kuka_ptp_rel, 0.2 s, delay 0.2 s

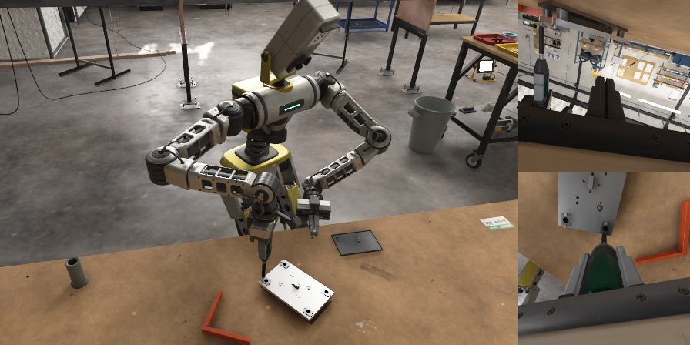R joints 77 76 -76 109 87 -91 0, 398 -367 156, 2 1 -100, 53 -85 0, 35. L joints 68 6 -123 102 -37 -66 -64, 393 -153 90, 70 -70 -11, 71 71 0, 2. Torso joints 379. Base. Camera 944 -883 925, -62 55 -57, 65 76 2

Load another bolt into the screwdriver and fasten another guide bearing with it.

R: PTP_REL {A1 1.54, A2 -4.60, A3 1.34, A4 2.58, A5 0.96, A6 -2.97, A7 7.12}
R: GRIP(24.9)
L: PTP_REL {A1 -0.01, A2 -0.01, A3 -0.01, A4 0.06, A5 -0.01, A6 -0.07, A7 -0.06}
L: GRIP(0.0)
